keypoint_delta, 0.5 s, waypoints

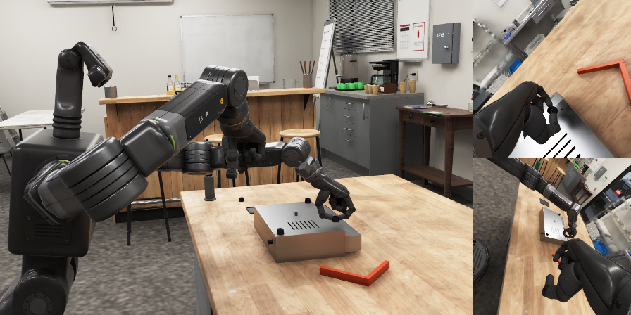R -5 239 1041, 0 100 0, 33 0 94, 17, tips 17 24 106, 17 69 107, 6 43 74, -10 40 66, -21 39 59. L 257 449 1372, 0 100 -1, -100 0 8, 5, tips 18 -33 106, 18 -62 107, 6 -45 63, -10 -43 56, -22 -42 51. Base. Camera 1303, -1 19 98, 100 4 0

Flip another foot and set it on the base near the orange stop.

R500500500498500496501500505t500500500i500500500m500500500r500500500l500500499 L501509491506500499495500500t500495497i501505498m500500500r500500500l500500500 B500500500
